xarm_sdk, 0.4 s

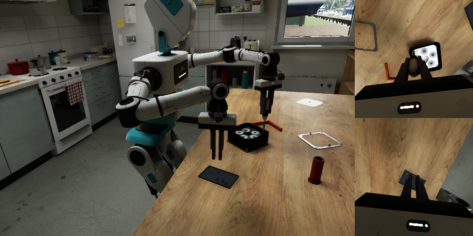R 422 -391 159, 0 0 -100, -100 -10 0, 13. L 571 43 187, 0 -1 -100, -70 -71 1, 29. Base. Camera 588 -1168 650, -35 85 -39, 93 36 -5
right.set_servo_cartesian([421.6, -391.5, 159.3, -179.8, 0.2, -84.3])
right.set_gripper_position(84)
left.set_servo_cartesian([570.6, 43.0, 186.5, 179.5, -0.3, -44.4])
left.set_gripper_position(193)
base.move(0.0, 0.0, 0.0)

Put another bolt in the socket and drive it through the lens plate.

right.set_servo_cartesian([422.2, -391.4, 160.1, -179.8, 0.2, -84.4])
left.set_servo_cartesian([570.7, 43.6, 183.0, 179.7, -0.2, -44.8])
left.set_gripper_position(2)
